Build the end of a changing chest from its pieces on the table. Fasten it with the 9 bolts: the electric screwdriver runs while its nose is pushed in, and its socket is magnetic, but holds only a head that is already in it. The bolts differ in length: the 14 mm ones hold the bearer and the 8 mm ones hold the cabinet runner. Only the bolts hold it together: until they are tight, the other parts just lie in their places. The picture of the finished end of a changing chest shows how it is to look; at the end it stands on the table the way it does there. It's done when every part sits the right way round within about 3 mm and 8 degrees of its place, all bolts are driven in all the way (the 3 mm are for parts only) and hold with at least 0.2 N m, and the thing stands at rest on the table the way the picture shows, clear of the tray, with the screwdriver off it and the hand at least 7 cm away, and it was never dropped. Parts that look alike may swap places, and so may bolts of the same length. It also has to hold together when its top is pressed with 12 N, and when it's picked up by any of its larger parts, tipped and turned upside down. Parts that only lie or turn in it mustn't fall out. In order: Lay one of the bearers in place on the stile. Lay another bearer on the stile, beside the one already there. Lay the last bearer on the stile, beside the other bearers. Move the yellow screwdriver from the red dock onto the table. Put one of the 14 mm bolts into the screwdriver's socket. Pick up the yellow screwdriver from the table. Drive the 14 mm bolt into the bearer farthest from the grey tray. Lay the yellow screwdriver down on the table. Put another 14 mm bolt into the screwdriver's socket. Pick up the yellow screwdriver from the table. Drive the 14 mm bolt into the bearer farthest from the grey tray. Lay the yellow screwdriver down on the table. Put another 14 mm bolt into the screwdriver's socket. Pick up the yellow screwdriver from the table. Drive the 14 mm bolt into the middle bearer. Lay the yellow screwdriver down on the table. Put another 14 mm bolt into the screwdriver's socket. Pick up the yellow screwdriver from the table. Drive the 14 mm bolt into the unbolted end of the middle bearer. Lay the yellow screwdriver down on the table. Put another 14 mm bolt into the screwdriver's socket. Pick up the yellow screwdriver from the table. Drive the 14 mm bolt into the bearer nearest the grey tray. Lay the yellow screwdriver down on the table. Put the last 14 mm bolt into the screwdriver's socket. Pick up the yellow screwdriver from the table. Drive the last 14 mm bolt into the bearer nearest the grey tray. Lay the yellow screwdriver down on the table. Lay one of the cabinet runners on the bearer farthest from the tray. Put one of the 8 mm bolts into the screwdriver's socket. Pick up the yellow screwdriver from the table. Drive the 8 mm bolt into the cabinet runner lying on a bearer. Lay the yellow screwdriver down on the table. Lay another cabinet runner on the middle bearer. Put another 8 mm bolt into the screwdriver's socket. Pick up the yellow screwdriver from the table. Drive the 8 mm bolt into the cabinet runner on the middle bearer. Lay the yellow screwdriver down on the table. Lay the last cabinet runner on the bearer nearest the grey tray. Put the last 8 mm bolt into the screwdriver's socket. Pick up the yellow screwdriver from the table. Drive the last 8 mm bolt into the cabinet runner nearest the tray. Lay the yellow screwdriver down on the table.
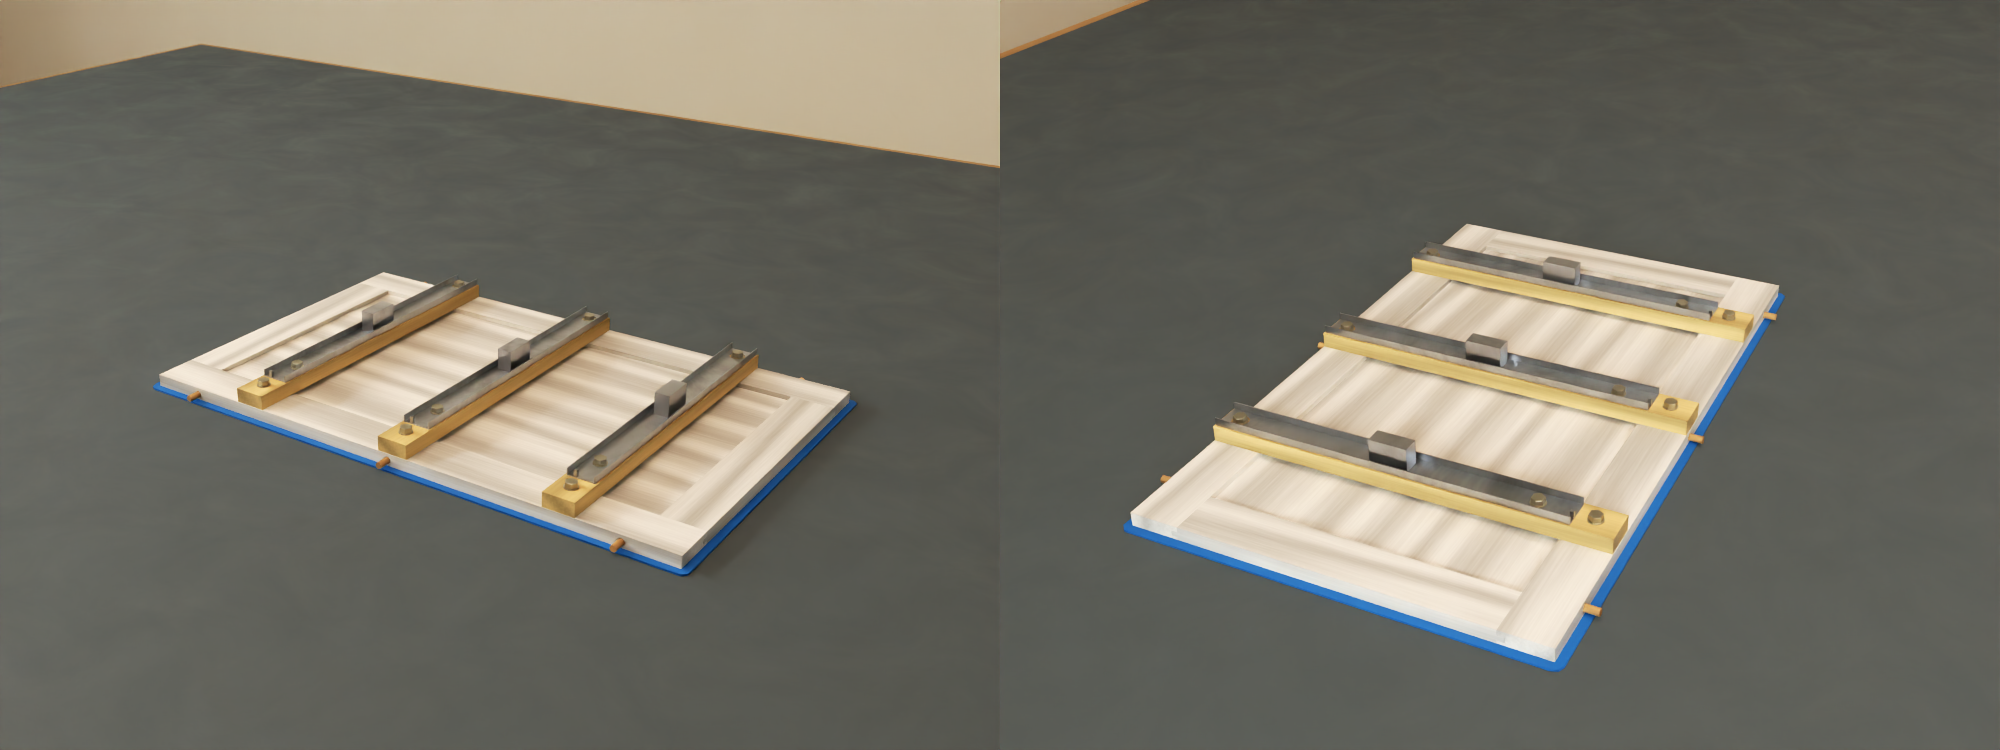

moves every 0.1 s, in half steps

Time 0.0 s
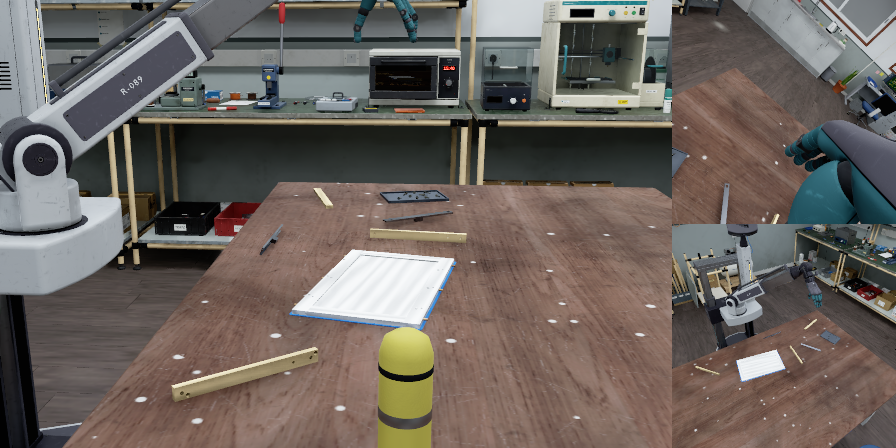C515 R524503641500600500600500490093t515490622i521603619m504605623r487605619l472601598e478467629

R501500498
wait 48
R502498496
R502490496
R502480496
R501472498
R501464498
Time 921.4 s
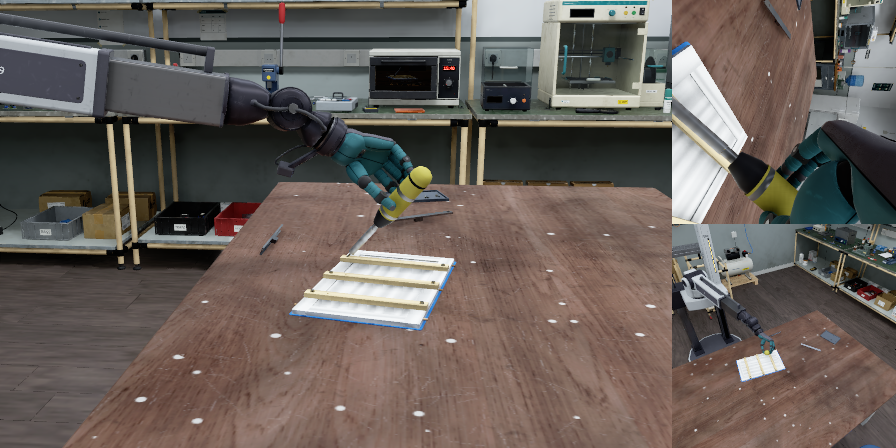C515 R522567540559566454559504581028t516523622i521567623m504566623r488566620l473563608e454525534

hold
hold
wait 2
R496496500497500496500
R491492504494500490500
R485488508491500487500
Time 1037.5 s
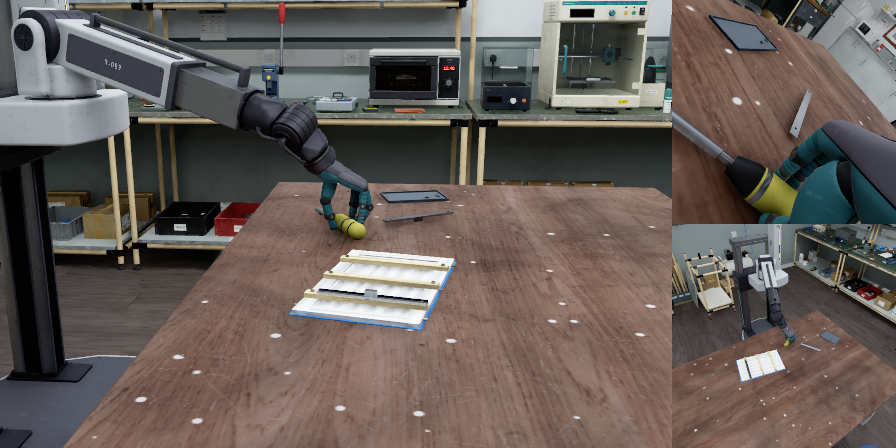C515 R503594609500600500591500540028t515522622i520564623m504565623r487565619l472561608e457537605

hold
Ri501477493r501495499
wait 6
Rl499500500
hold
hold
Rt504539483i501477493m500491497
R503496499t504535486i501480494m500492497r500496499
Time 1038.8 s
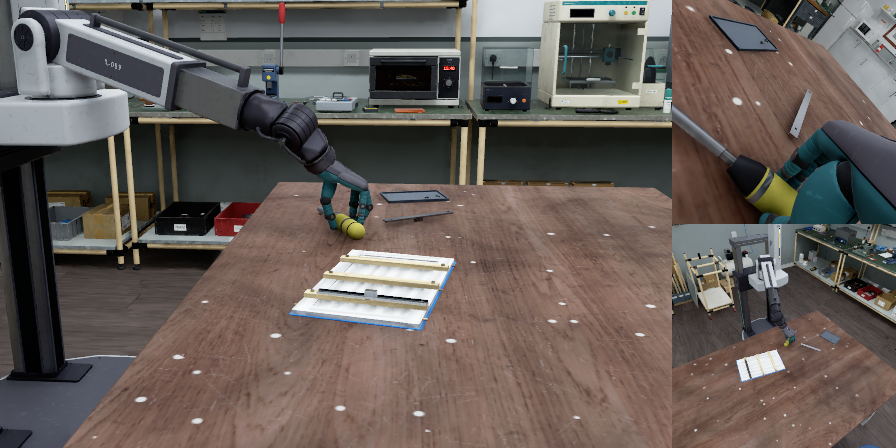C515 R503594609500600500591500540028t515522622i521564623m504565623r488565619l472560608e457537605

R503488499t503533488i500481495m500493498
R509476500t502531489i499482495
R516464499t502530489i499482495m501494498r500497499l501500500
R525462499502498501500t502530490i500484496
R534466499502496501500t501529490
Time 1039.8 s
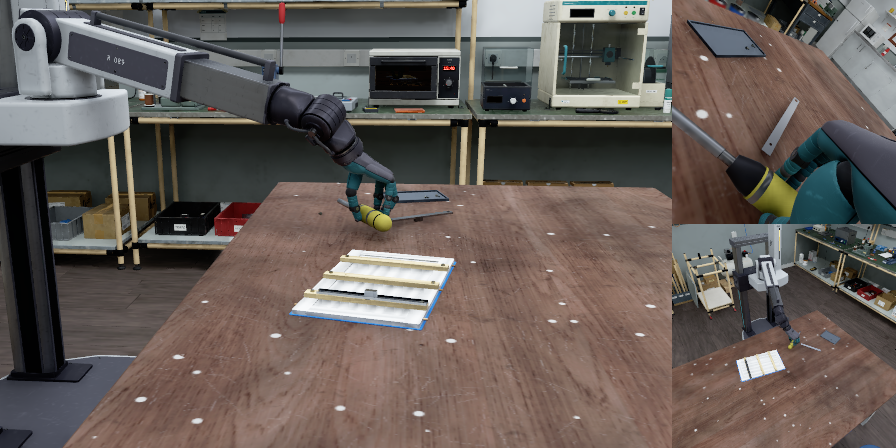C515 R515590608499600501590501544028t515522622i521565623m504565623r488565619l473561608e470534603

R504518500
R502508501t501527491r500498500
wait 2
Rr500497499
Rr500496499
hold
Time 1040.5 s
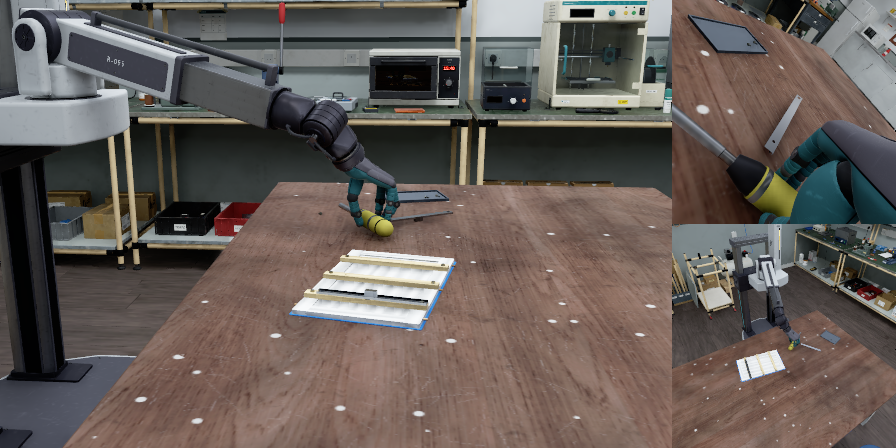C515 R516592608499600501590500544028t515522622i521565623m504565623r487565619l473561608e471536603

Rr501497499
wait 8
Rt500526491
hold
hold
hold
R500500500
R498502499
R498504499498500499500l501499500
R498504499
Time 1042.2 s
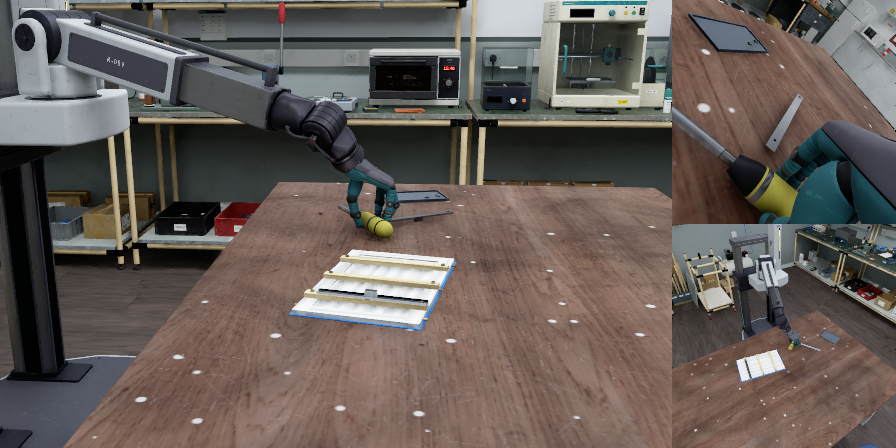C515 R515593608499600501590500544028t515522622i521565623m504565623r488565619l473561608e471537603

R498506499498502499500
R500506500
hold
R500498500r500498499
hold
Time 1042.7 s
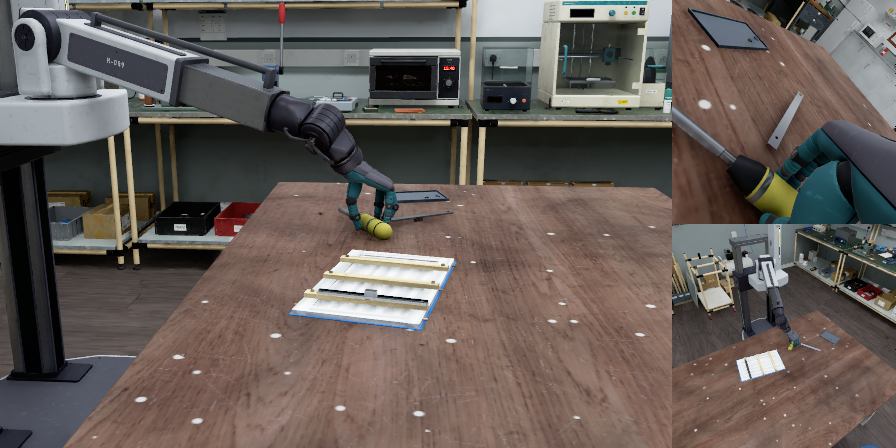C515 R515594608500600500590500543028t515522622i521565623m504565623r488566619l473561608e470538603

hold
Rl500499500
Rr500498500
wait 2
R500500500t500519495i500489498m500496499l500501500
Rt500506499i500497500m500499500r500499500l500499500
Rt500499500i500501500m500501500r500501500l500501500
hold
Rt500500499i500501500m500501500r500502500l500502500
Rt500500499i500501500m500501500
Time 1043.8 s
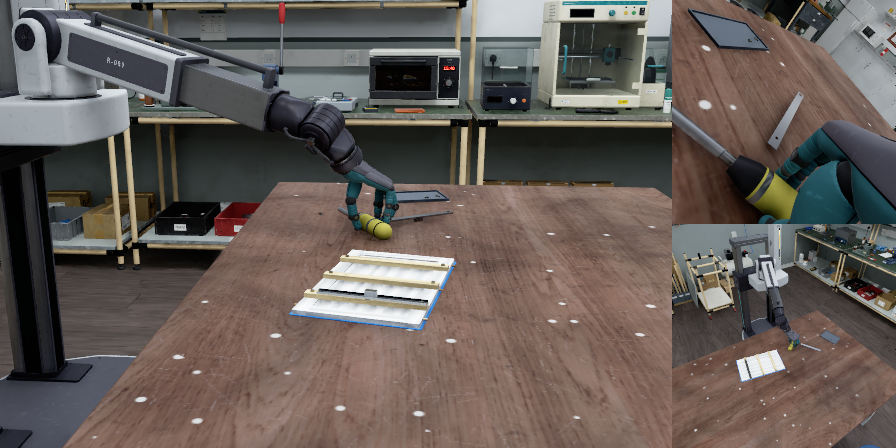C515 R515594608500600500590500543032t515519622i521567623m504567623r488567619l473562608e470538603

Rt500497500i500505500m500503500r500504500l500505500
Rt500495500i500513500m500508500r500507500l501507500
Rt500497500i500509500r500507500l501507500
Rt500501500i500504499l501509499
Rt500503500i500498499l500508499
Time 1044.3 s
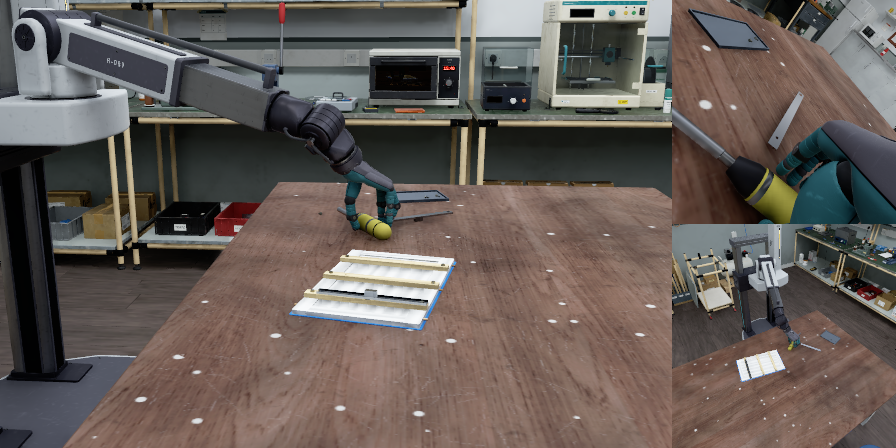C515 R515594608500600500590500543045t515516622i521577624m504574623r488574619l473569608e470538603

Rt500504500l499507499
Rt501501500i500501500m500502500r500502500l499506499
Rt501496500i500506500m500506500r500506500l499507499
Rt501492500i500508500m500508500r500508500l500506499
Rt500493500l500505499
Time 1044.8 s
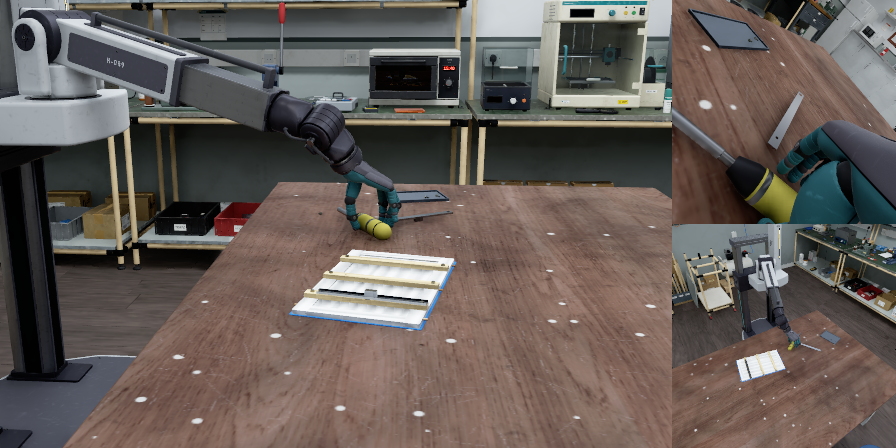C515 R515594608500600500590500543047t515517622i521578623m504579623r488579619l472581607e470538603

Rt500497500l500503499
hold
hold
R502494501
R502488501
R500476500
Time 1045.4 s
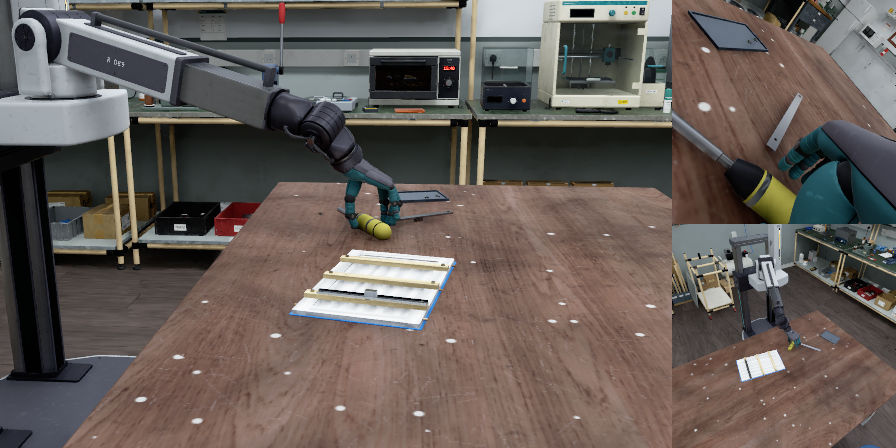C515 R515593608500600500590500543056t515512622i521583623m504583623r488583619l472585606e470537603

R501468498
R501462498500502500500
R503464499500504500500
R502472501500504500500
R502482501
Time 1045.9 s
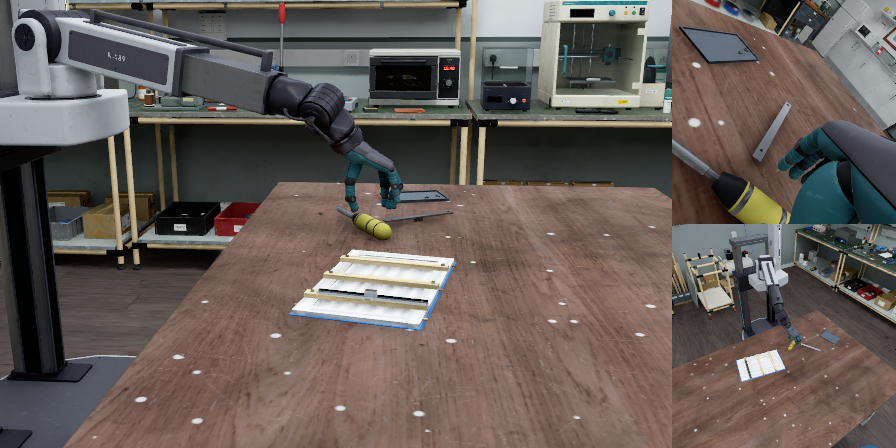C515 R515584608500600500591500542056t515512622i521583623m504583623r488583619l472585606e469529604

R501492498
hold
hold
R502500501
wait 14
Ri500501500
Rt499496501i499505500m500494498r500498500
Rt500489501i498512499m500481492r500484496l501492501
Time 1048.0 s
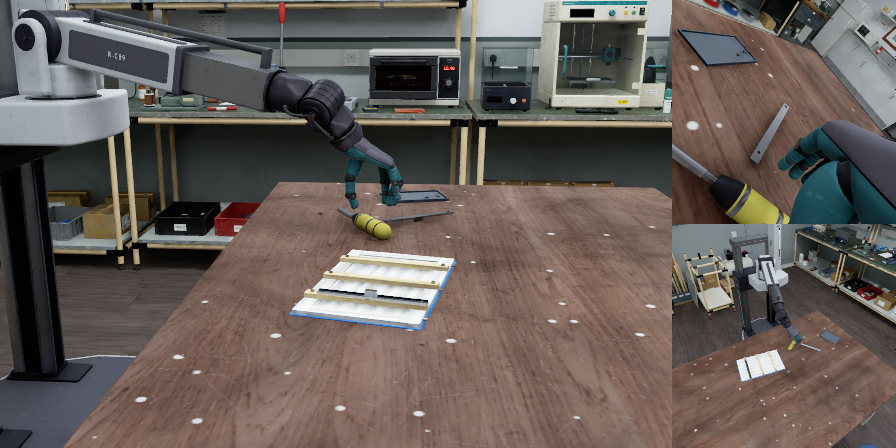C515 R515583608500600500591500541057t515512622i521584623m504582623r488583619l472585606e469528604

Rt500483500i496516496m501465480r501463484l504470497
Rt500482499i495515496m502461468r503455469l507457484
Ri497510497r504465464l508459468
Rl506476471
Rm501496493l503492481
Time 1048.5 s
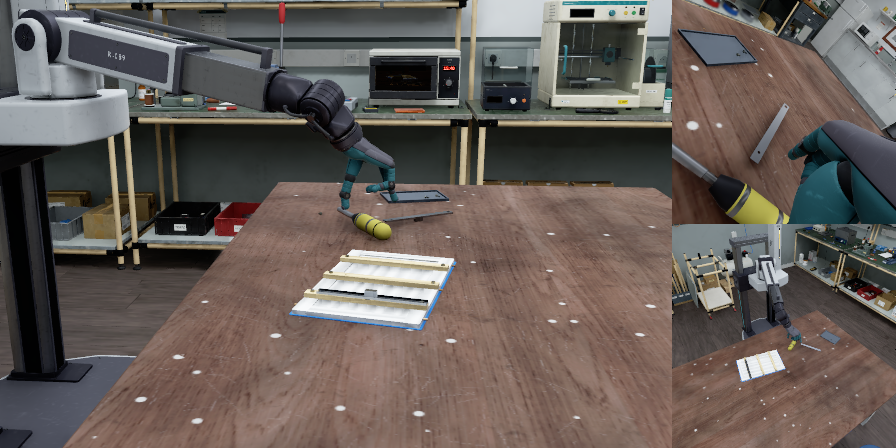C515 R515583608500600500591500541065t515491622i516603619m506538590r491533583l480535581e469528604

Rr500499496l501498493
Rr500499498l502499496
hold
R499500502502500501500t501502500i500498501l502499497
R495500506503500504500t500506500i499495501
R487498512503500508500t500509500i499492502
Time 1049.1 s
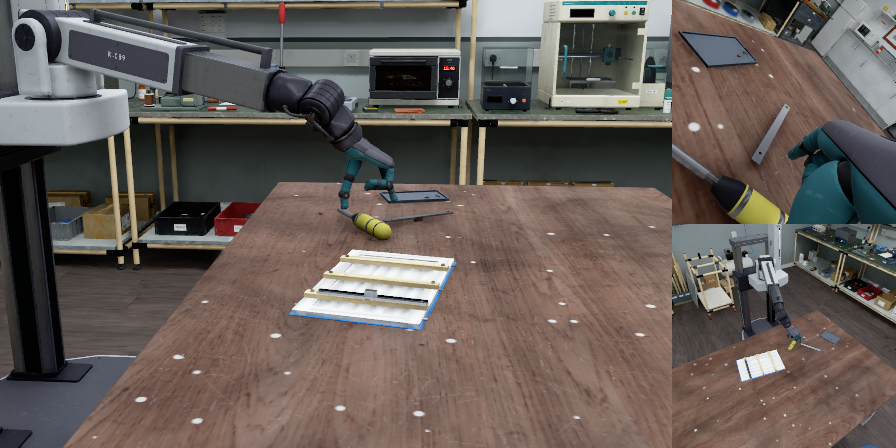C515 R515583609499600501591501541061t515493622i516601619m506537587r491531578l481532571e469528604

R474498525504500513500t500511500i500491502
R462498535505498521500t500510498i500493502
R454500542507498526500t500511491i500492498
R455500544509498527500t500511487i500491492
R459502542508498524500t500509487i500490486
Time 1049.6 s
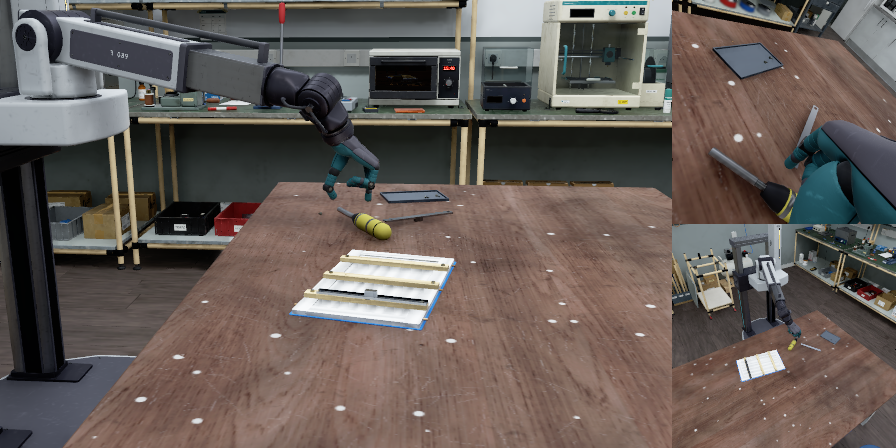C515 R505583617483598505590513542040t515508617i515590621m506537587r491531578l482532571e468526610

R465506534507498522500t501509491i501490486
R476508521503498515500t502509494i502490490
R487508512503498508500t502510496i502489496
Rt501510498i501490499
Rt501511499i501490500
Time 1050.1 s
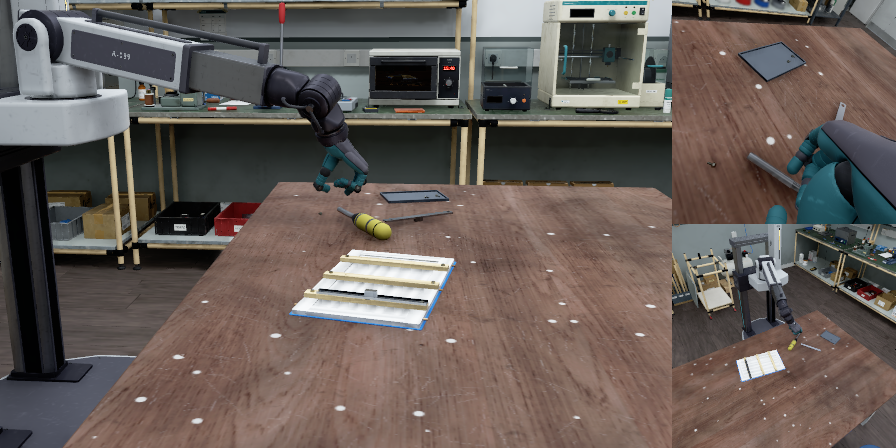C515 R498584624470595509587523544017t517523605i517573605m506537587r491531578l482532571e468526613

Rt500510500
Ri501495499
Rt500501500i500499499
Rt500495499i501496498m500499498r500500498l501500499
Rt500498498i501493497m500498496r500499496l502499496
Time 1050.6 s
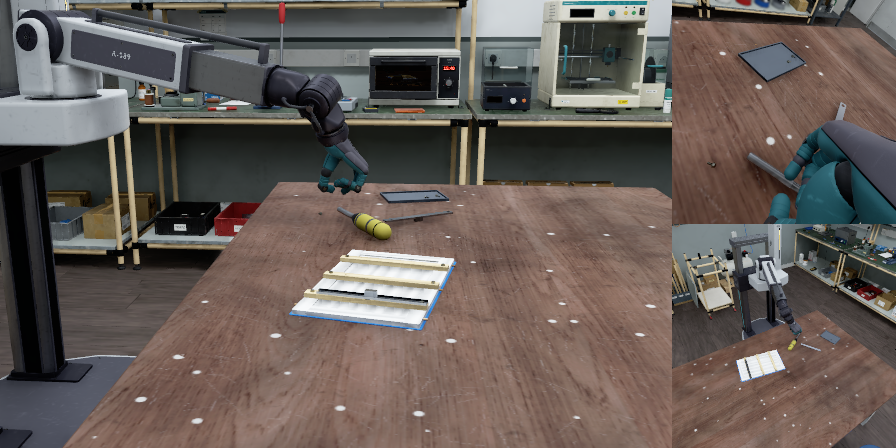C515 R498584624470595509587523544003t518532604i518564604m507537587r491531578l482532571e468526613

Rt500502498i501491497m500498496
Rm500498496r500499496l502499496
Rt501505499i501496499m500498496r500499496l502499496
Rt500501502i499505503m500501503r500501503l500501502
Rt500500502i499506503m500501503r500501503l499502504
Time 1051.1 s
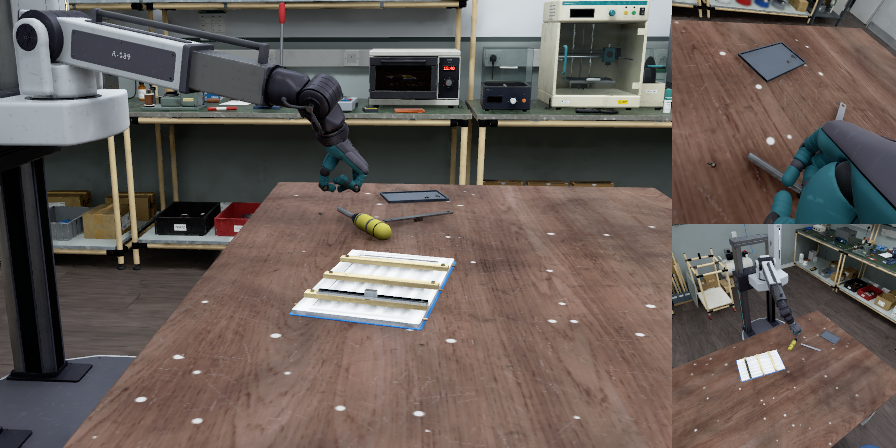C515 R498584624470595509587523544000t518535602i520556602m507534582r492530574l483531565e468526613

Rm500503505
Rr500500501
Rl500500502
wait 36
R499500502
R499500506496500498500
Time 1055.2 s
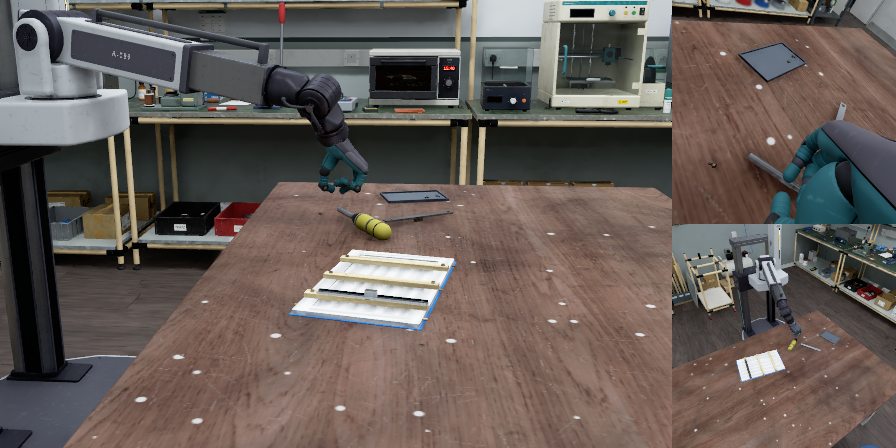C515 R498584624470595509587523544000t518534604i519562605m507537586r492531578l482532570e468526613

R495502513494498495500
R489500526488494487500
R485500535484490483500
R481500537481490479500
R483502538481490479500
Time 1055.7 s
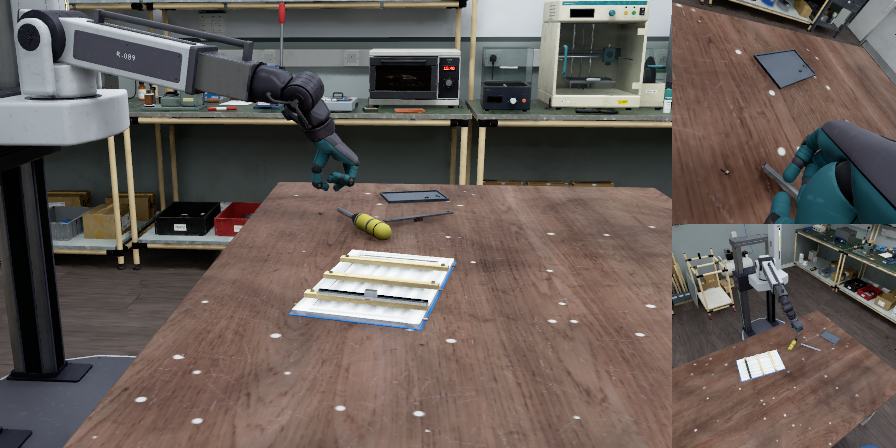C515 R495584632484598494586517547000t518534604i519562605m507537586r492531578l482532570e459525624

R484506537485490481500
R486514531488492485500
R491524518492494489500
R497530510496496494500
R499528502
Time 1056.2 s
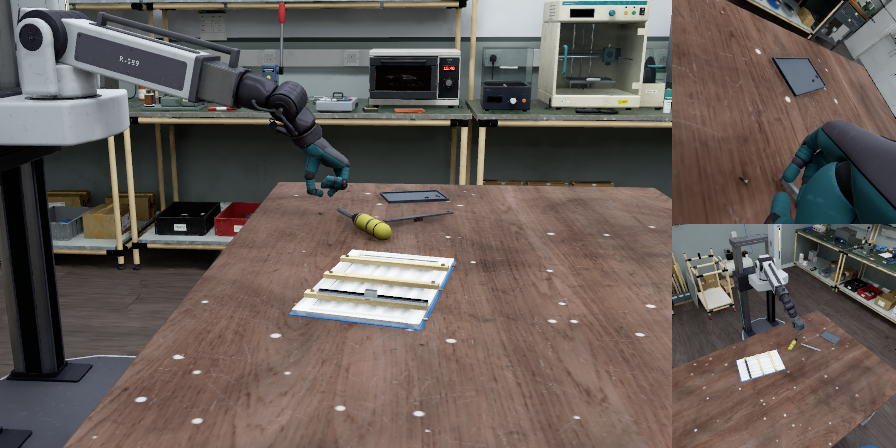C515 R492589637495599485585512551000t518534604i519562605m507537586r492531578l482532570e450529633

R500518500
R501510498
hold
hold
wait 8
R500500500
